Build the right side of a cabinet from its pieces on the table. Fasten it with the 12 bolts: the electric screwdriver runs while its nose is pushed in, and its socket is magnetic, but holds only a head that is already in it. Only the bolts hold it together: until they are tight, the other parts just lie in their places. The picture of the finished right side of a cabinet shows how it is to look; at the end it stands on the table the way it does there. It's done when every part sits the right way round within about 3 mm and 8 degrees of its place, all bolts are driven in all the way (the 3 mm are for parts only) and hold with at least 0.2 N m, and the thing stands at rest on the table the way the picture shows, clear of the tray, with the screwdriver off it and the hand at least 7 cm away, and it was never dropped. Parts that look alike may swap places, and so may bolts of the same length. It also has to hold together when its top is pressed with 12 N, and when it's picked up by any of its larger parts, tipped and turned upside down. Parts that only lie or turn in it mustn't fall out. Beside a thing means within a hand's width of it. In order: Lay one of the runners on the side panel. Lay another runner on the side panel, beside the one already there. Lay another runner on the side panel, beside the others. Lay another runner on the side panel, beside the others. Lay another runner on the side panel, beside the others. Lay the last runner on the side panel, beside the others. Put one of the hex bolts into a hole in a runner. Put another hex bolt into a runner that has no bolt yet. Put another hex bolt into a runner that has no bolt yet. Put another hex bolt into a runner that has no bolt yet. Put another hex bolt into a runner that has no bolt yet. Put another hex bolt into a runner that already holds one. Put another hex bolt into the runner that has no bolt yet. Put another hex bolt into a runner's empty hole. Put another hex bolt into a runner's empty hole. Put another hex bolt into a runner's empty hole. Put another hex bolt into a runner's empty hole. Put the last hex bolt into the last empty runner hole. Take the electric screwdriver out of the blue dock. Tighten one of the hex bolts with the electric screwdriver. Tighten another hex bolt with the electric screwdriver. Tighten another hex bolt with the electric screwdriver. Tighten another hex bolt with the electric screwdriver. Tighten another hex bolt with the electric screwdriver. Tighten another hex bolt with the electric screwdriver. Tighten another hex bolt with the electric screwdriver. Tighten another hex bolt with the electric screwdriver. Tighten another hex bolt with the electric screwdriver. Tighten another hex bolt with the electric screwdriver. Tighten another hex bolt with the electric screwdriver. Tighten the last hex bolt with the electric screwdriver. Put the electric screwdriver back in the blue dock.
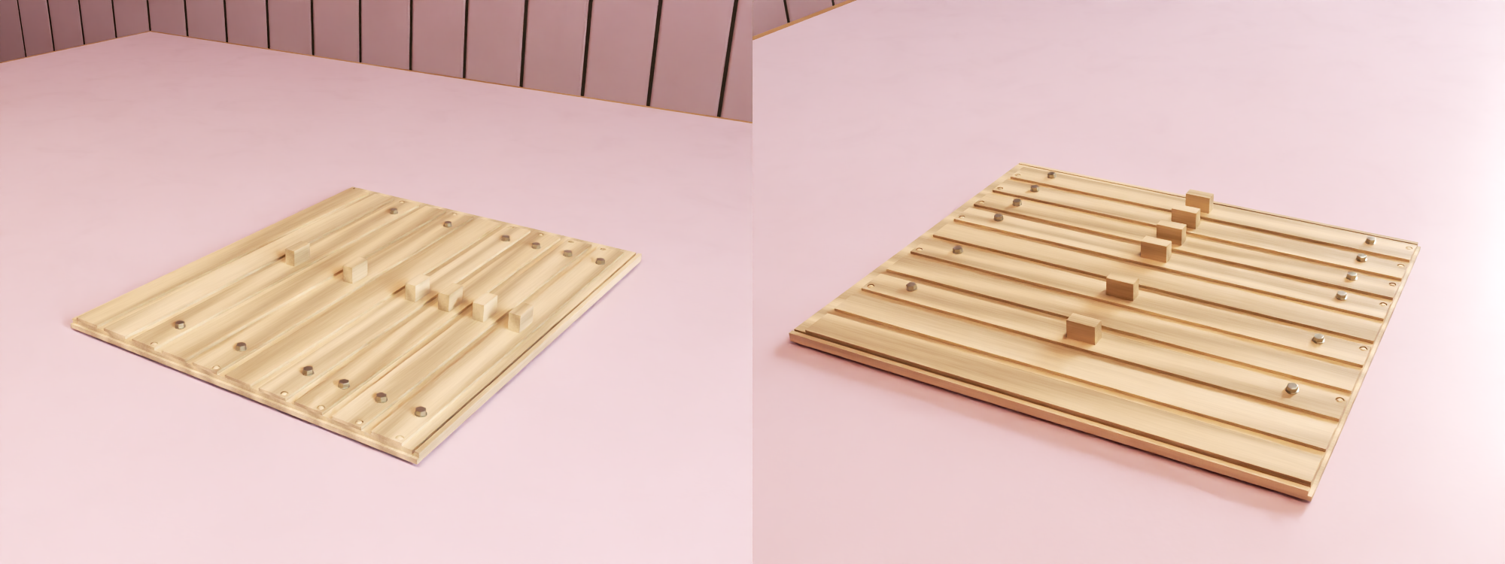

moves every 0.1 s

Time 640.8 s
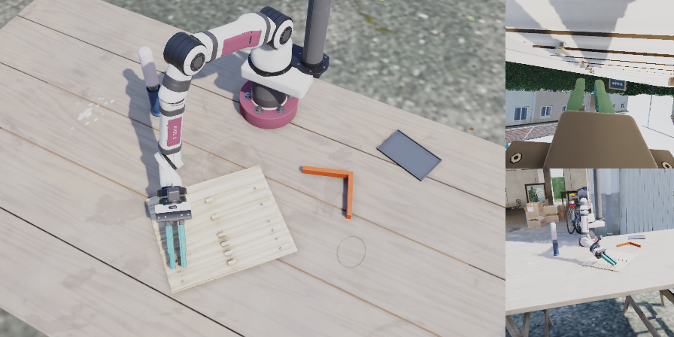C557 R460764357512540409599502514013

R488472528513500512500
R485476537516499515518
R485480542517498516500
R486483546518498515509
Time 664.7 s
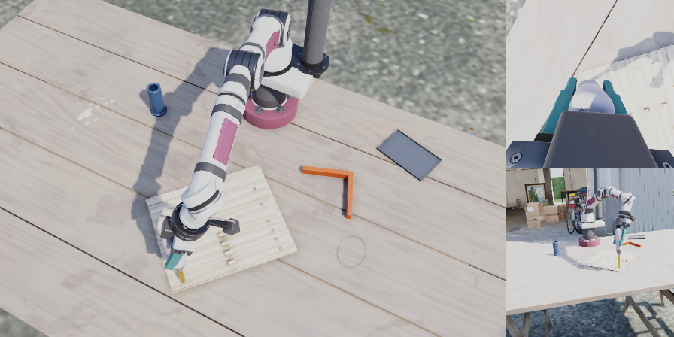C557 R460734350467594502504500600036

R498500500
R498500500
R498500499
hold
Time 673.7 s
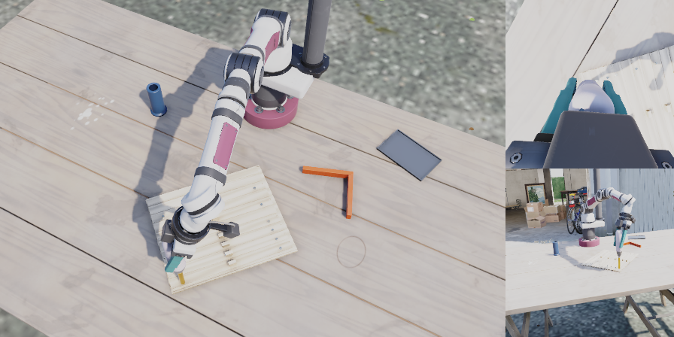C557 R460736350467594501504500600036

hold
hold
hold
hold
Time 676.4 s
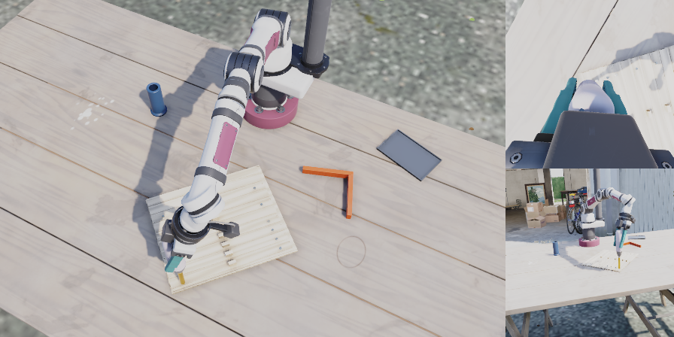C557 R460736350466594501504500600036

hold
hold
hold
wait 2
R503501500500500502500
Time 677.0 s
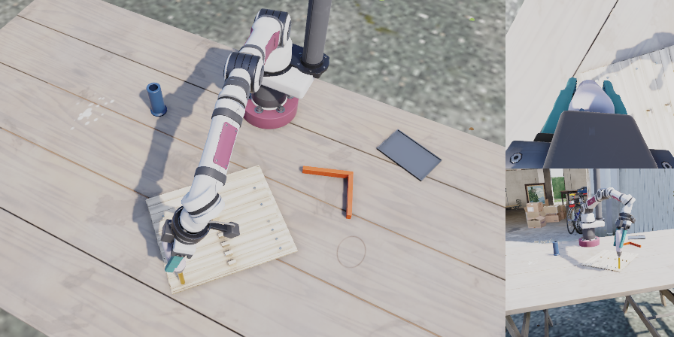C557 R460736350466594501504500600036

R508498500500500505500
R511497499500500507500
R513499499500500508500
R514501499500500509500
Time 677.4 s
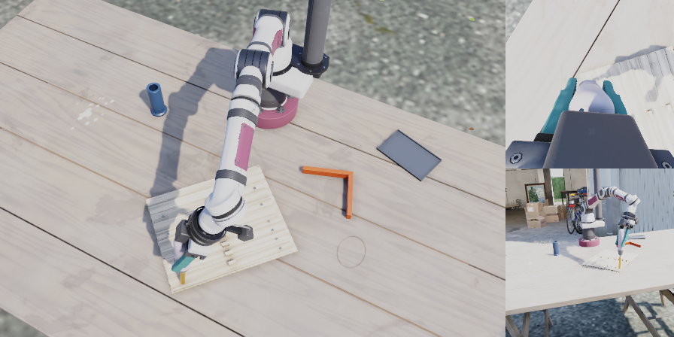C557 R464735350457590502504500600036

R514501499500500510500
R514501499500500509500
R514502499500499509500
R514503499500499509500
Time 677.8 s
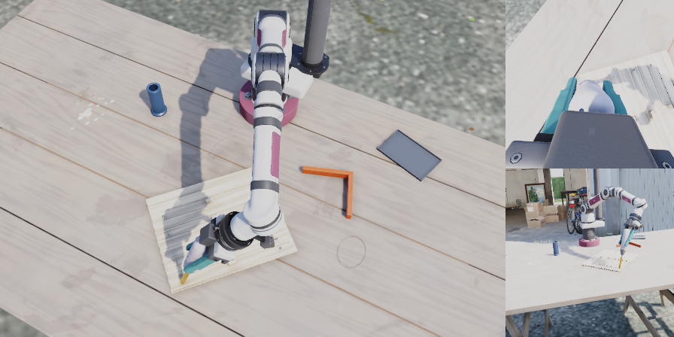C557 R470736349439579502504500600036

R513503500500500509500
R512503500500500508500
R510503500500500506500
R506501500500500503500
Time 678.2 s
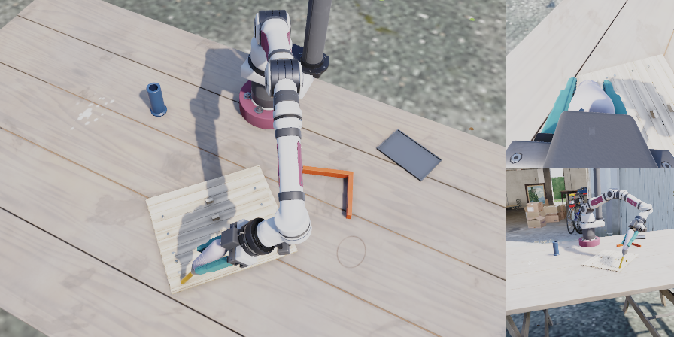C557 R475737349429570503504500600036

R502497501499501499500
R497491502499501494500
R490487504500501491500
R482486507500501487500
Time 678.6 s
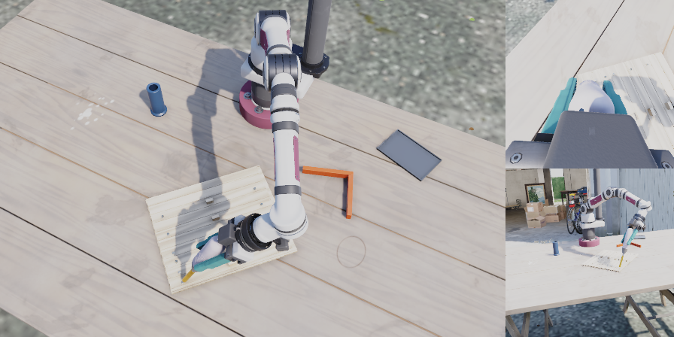C557 R474735350434575503505500600036

R473485510499500482500
R469487512499500480500
R469490513499501480500
R474493510499501484500
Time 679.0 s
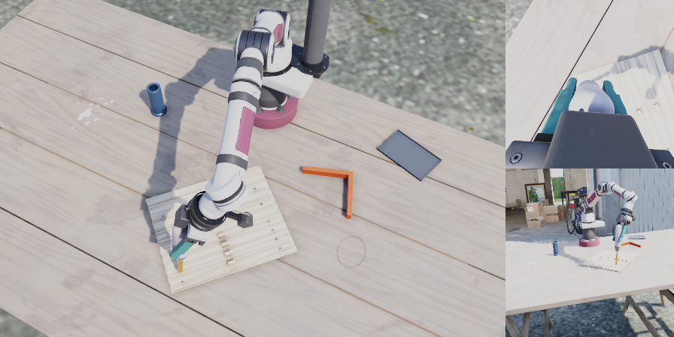C557 R461730356459591502506500600036

R484496505499500490500
R492499501500500496500
R497500500500500499500
hold
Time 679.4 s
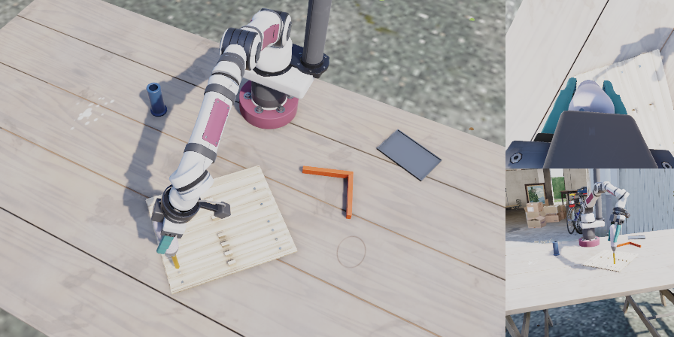C557 R456729357468595502506500600036

hold
hold
hold
hold
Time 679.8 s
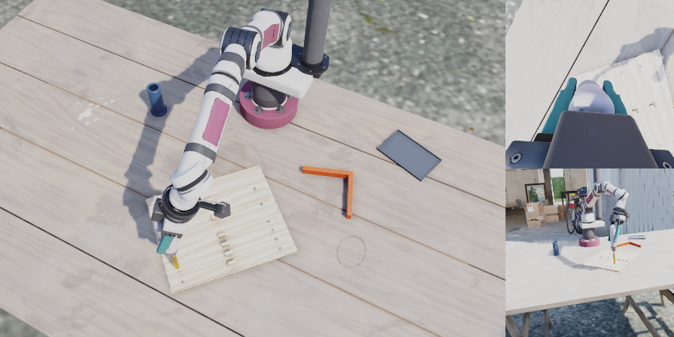C557 R456729357468595502506500600036

hold
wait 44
R501501499
R503505496
R503507496
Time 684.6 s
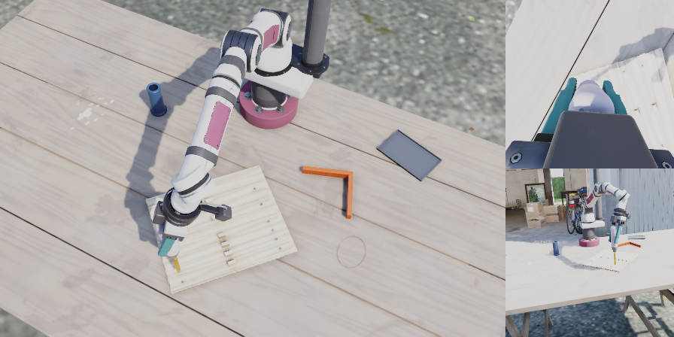C557 R457731356468595502506500600036

R501506498
R500504499
R500503500
R500503501
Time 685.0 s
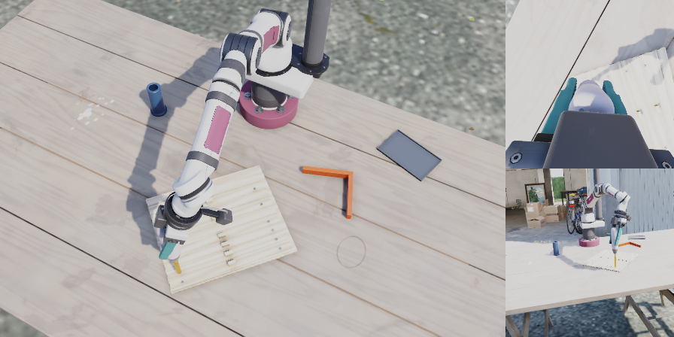C557 R457733356468595502506500600036

hold
R501500500
hold
R500500500
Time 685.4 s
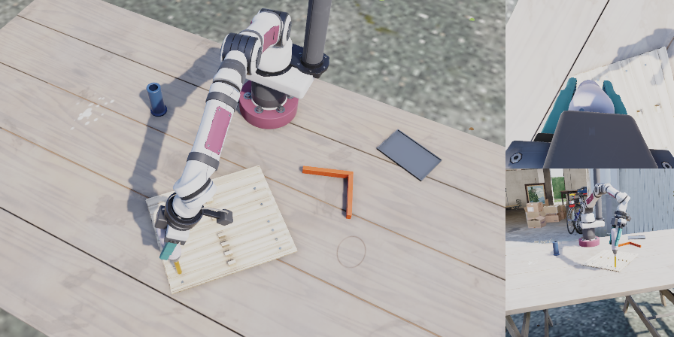C557 R457734356468595502506500600036

hold
R500499501
hold
R500500501
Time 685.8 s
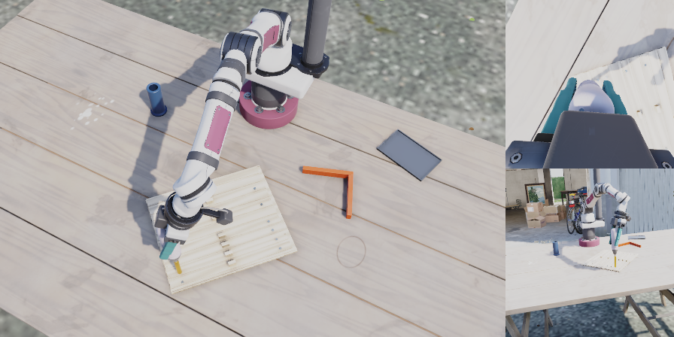C557 R457734356468595501506500600036

hold
R500500501
hold
R499501501
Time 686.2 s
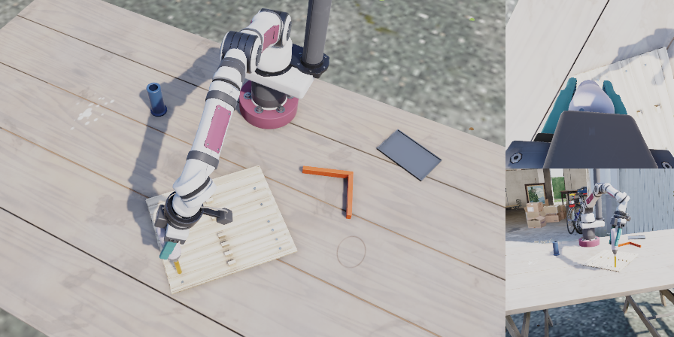C557 R457734356468595501506501600036

hold
R500502500
hold
hold
